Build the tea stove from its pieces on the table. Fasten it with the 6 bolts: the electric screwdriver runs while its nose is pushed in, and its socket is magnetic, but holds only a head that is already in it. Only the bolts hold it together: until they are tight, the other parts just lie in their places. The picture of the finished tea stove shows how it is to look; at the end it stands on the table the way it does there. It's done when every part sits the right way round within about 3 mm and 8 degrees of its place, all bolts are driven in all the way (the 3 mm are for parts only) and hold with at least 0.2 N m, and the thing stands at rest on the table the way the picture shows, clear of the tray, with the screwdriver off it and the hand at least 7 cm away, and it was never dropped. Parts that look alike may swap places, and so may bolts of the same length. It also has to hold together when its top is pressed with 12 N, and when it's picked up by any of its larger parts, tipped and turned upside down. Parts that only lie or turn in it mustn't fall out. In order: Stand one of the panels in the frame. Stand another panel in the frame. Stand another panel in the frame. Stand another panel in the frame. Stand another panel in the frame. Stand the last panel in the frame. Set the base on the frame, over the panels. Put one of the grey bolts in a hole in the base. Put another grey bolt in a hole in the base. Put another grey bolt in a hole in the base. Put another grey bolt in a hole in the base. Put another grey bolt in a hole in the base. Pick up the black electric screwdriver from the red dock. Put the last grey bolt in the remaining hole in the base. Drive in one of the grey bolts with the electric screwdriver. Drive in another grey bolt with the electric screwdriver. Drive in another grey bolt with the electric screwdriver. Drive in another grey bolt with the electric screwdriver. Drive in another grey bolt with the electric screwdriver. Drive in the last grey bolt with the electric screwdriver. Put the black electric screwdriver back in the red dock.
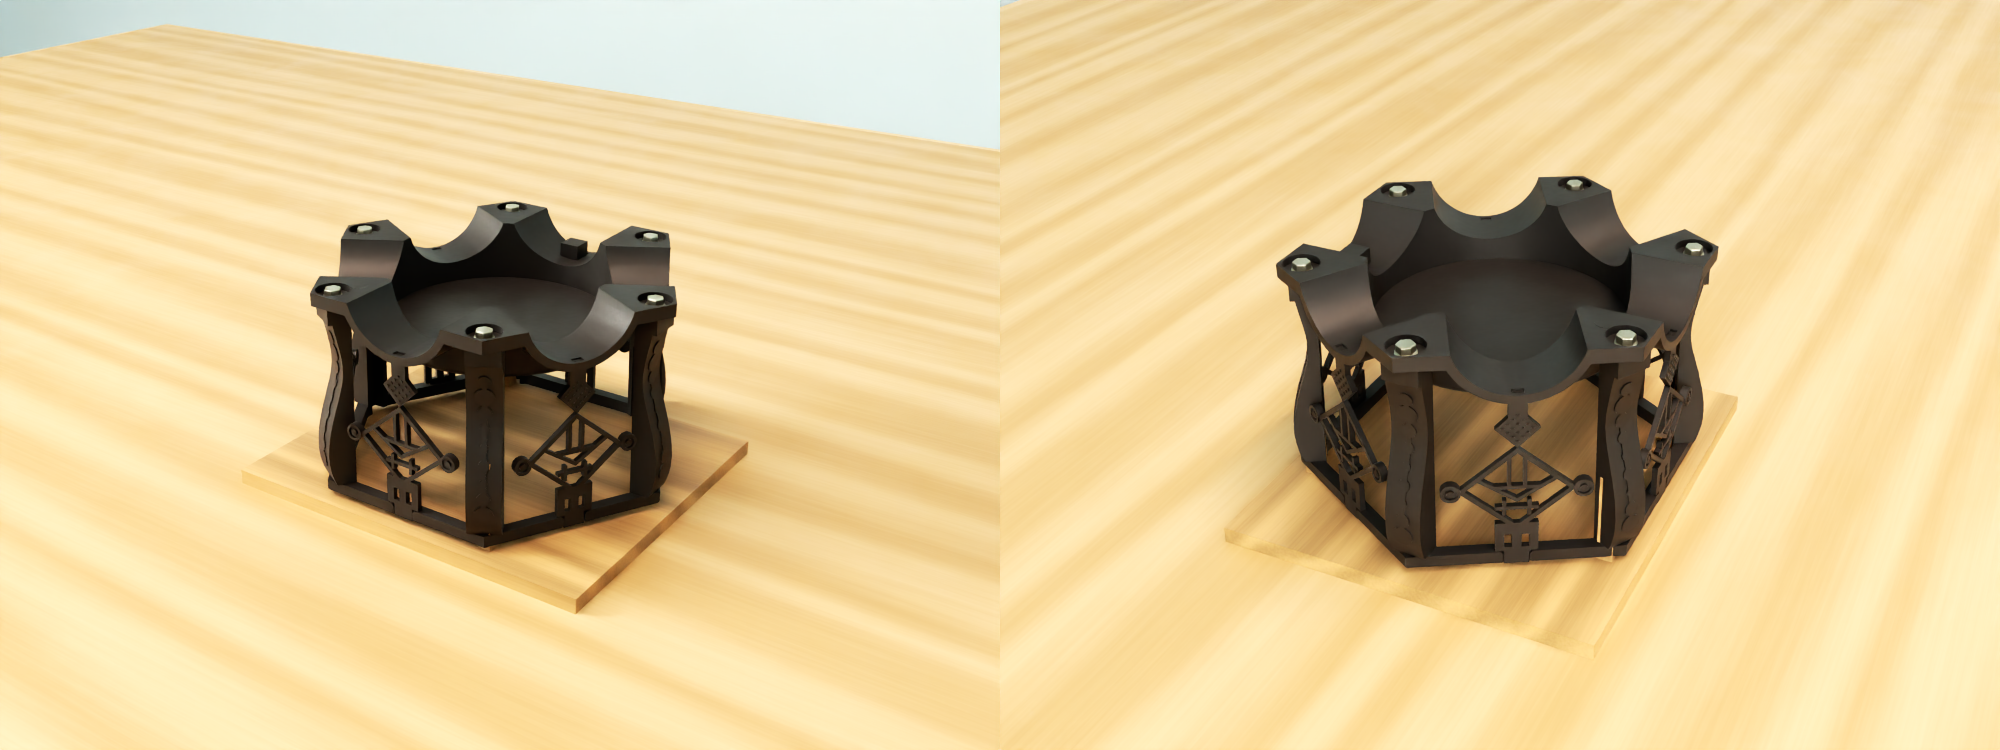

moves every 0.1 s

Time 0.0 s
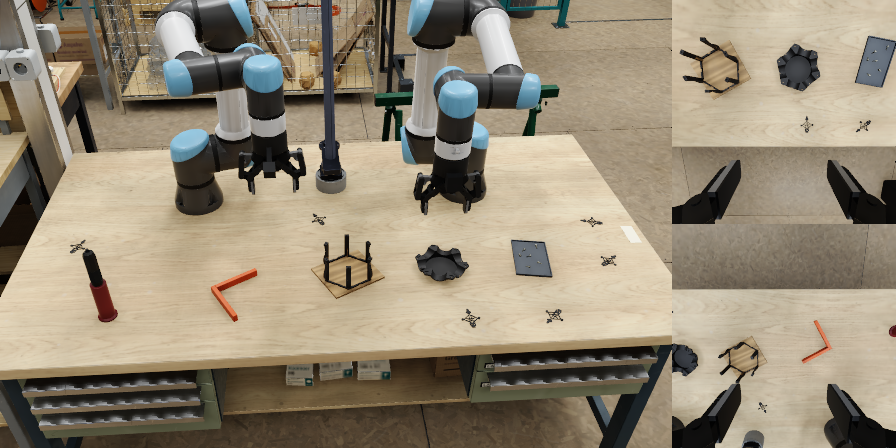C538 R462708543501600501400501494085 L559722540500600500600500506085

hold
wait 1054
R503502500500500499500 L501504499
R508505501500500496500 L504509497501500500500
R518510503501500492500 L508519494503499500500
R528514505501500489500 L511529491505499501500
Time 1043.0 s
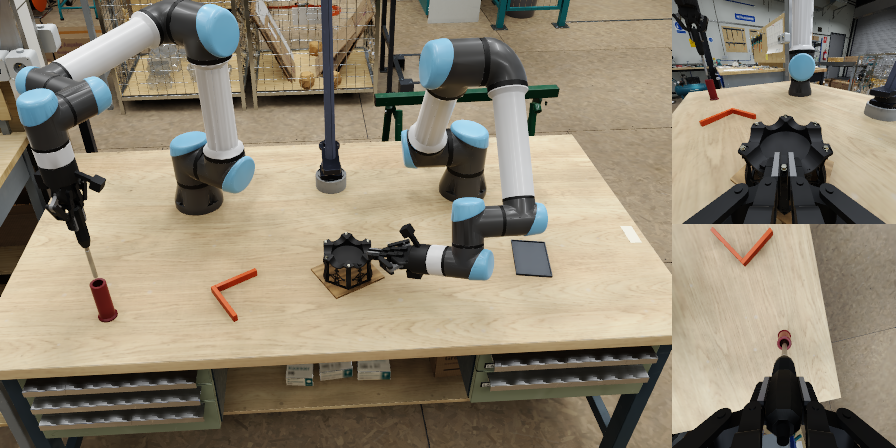C538 R350721535502600500481500402028 L520772563413524544545502589006

hold
hold
hold
hold
hold
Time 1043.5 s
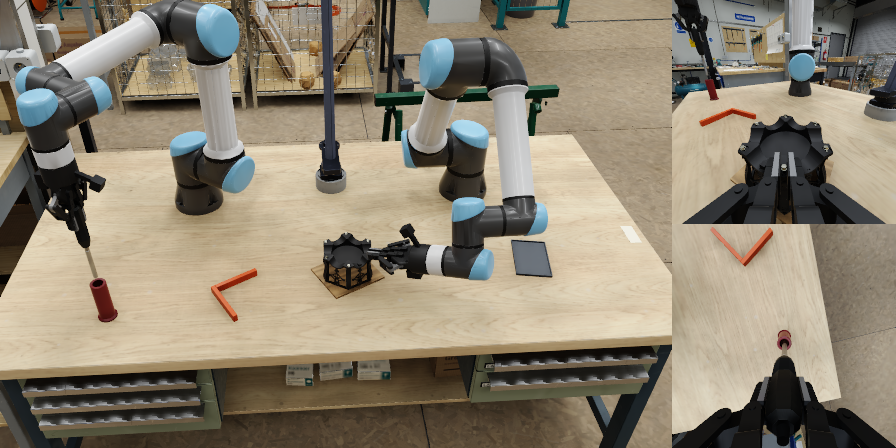C538 R350721535502600500481500402028 L520772563413524544545502589006

hold
hold
hold
hold
L500500500500500500507
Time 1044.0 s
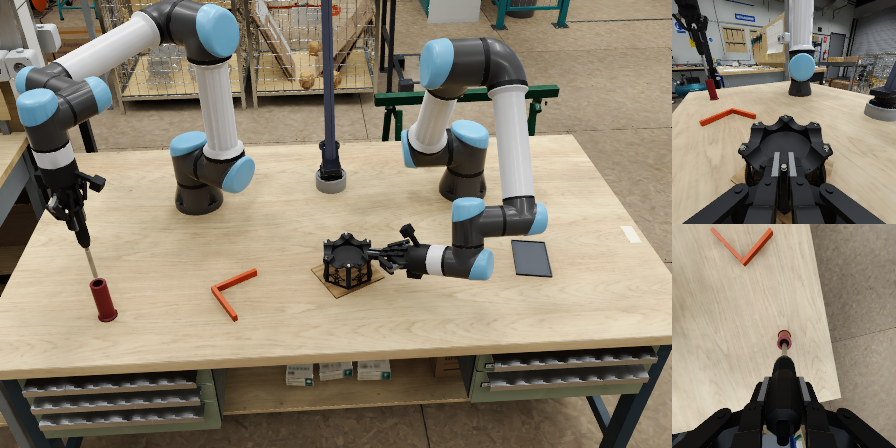C538 R350721535502600500481500402028 L520772563413524544545502589006

hold
hold
hold
R502499501 L500499500
R507499502 L500497500
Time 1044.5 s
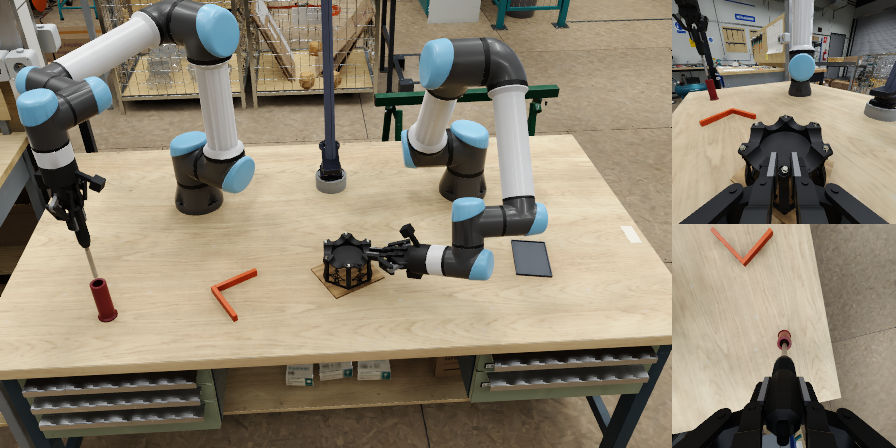C538 R350721535502600500481500402028 L520771563413524544545502589013

R517499505 L500493500
R530500509 L501489500
R540500512 L504487500
R544500513 L510488500
R547499514 L518492501
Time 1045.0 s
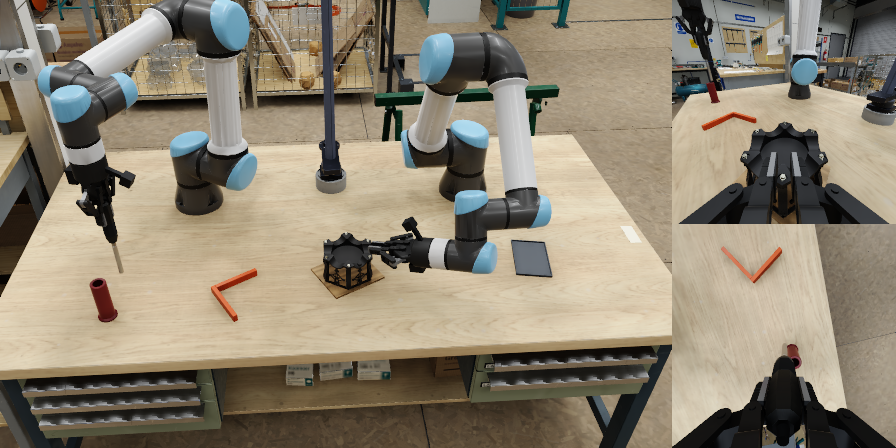C538 R367722540501600500481500402028 L522766563413524543545502589013

R549499515 L525497501
R549500515 L529500501
R550500515 L530500502
R549500514 L528500502
R549500514 L527499502
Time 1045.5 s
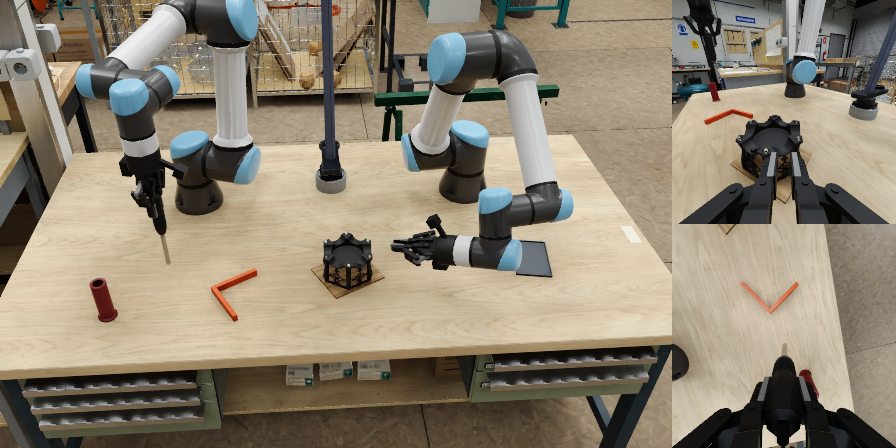C538 R394722548501600500481500402028 L537765564413524543545502589013

R548499513 L524499502
R548499514 L520500501
R548499515 L516500501
R550499515 L513500501
R551500515 L510500500
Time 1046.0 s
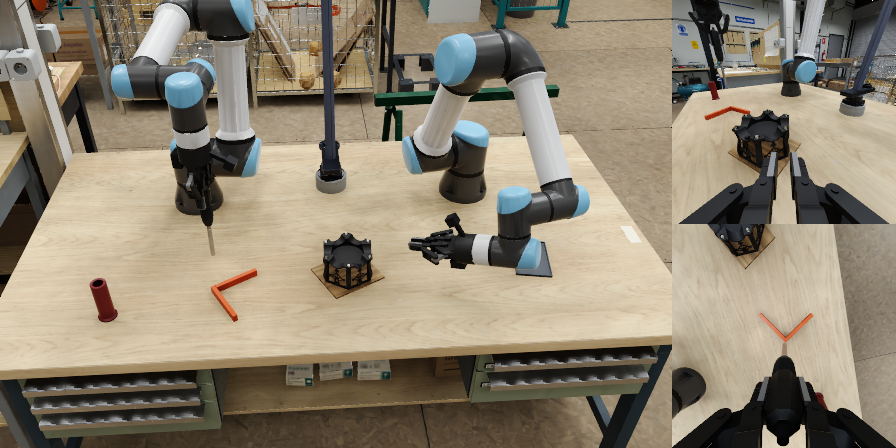C538 R421722556501600500481501402028 L548765565413524543545502589013

R549500515 L506500500
R548499515 L504500500
R548499515
R548499516
R547500516
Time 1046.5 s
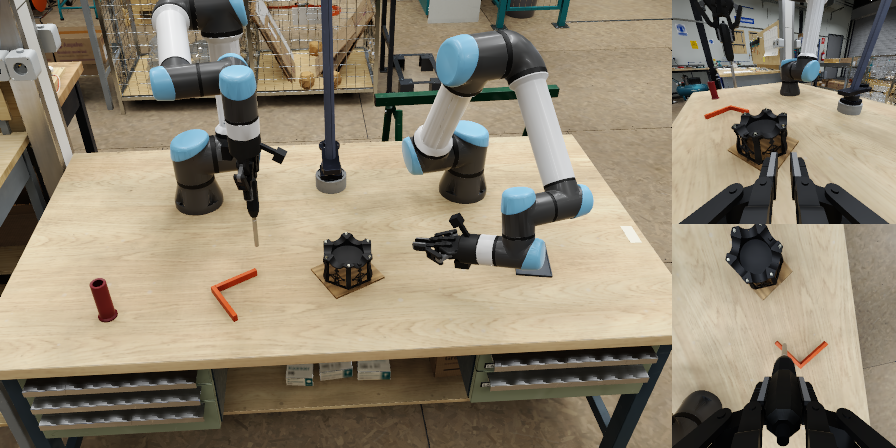C538 R445722564501600501481501402028 L550765565413524544545502589013

R547501515
R547502515
R548502515
R549501515
R548501514
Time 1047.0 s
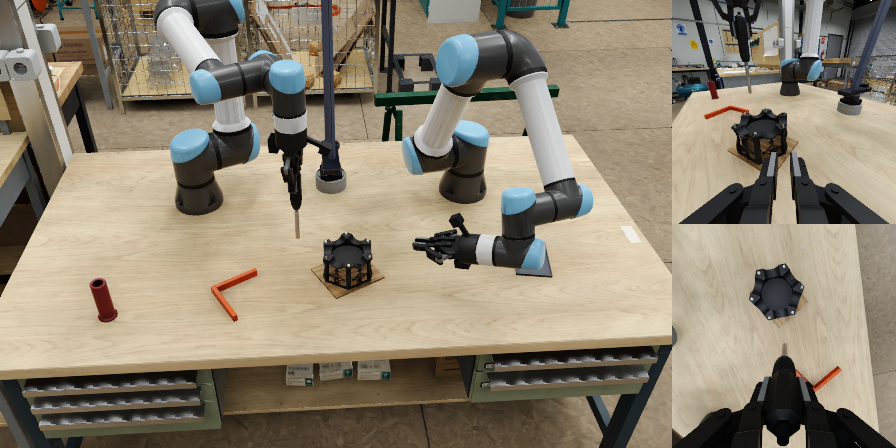C538 R474724574500600501481501402028 L550765565413524544545502589013

R544500513
R539502511
R529507508
R519511505
R509510502
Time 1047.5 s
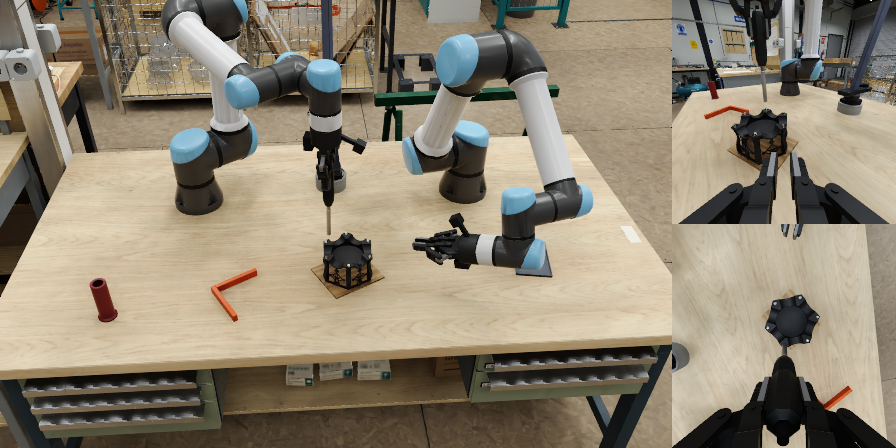C538 R492727579501600501481501402028 L550765565413524544545502589013

R503507500
hold
hold
hold
hold
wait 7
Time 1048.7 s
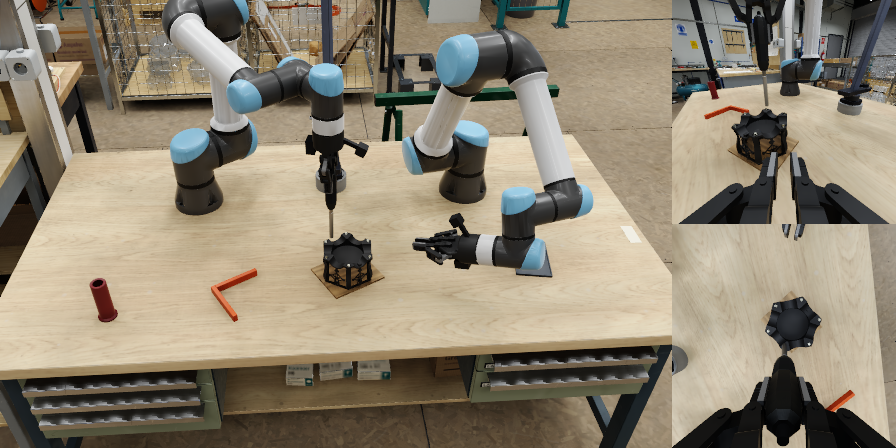C538 R493728579501600501481501402028 L550765565413524544545502589013

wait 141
R499500499
R496501496502500499500
R493502493504500498500
R491503492506500498500
R490503491507500498500
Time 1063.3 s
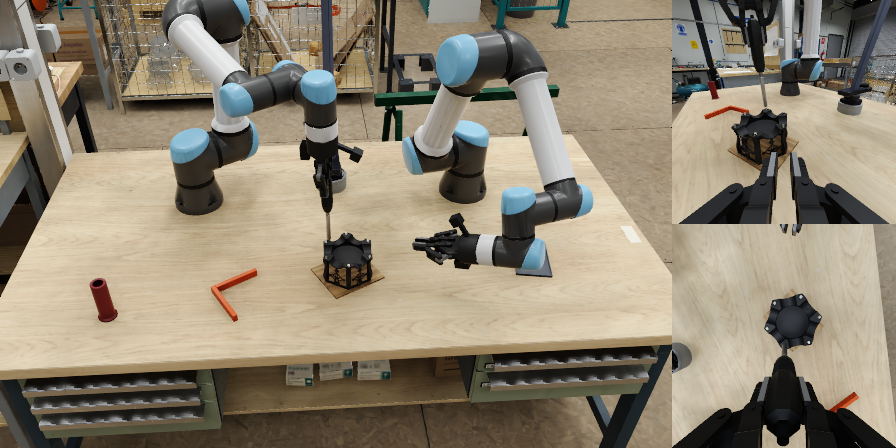C538 R490730577503600506481507402028 L550765565413524544545502589013

R491504491507500497500
R492504493506500498500
R495504496
R499503498
hold
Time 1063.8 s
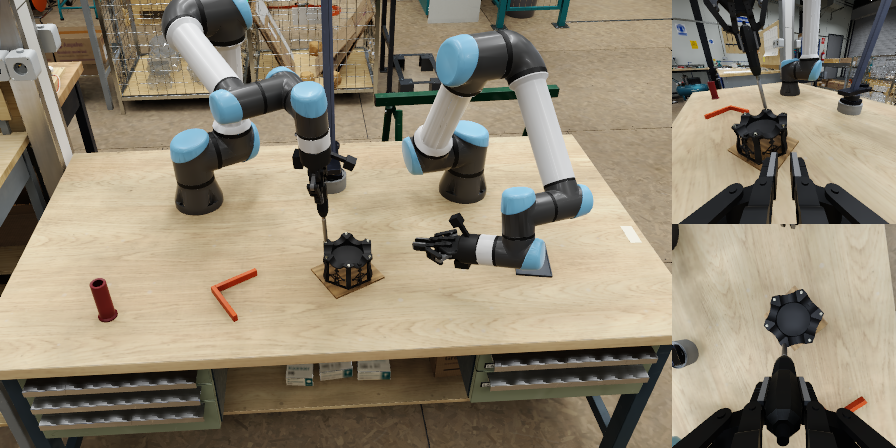C538 R487732574506599514482515403028 L550765565413524544545502589013

R500500500
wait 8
R500500500
R500501500
R500502500
hold
R500503500
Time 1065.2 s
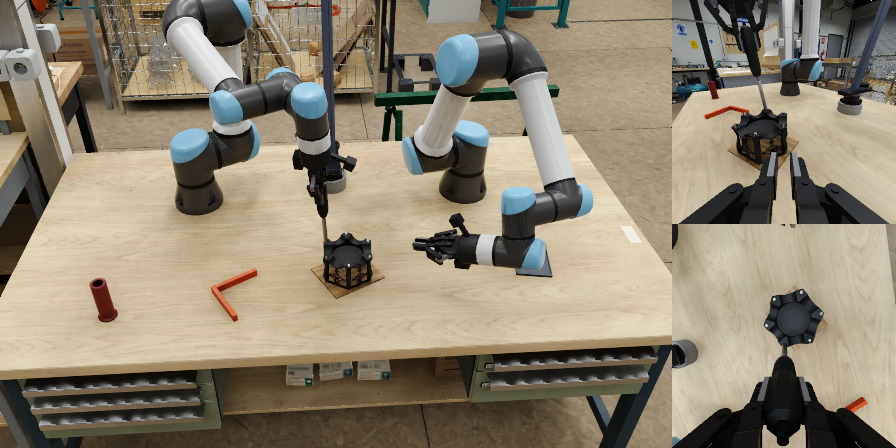C538 R487732574506599514482515403028 L550765565413524544545502589013

hold
R500504500
R500504501
R500505501
hold
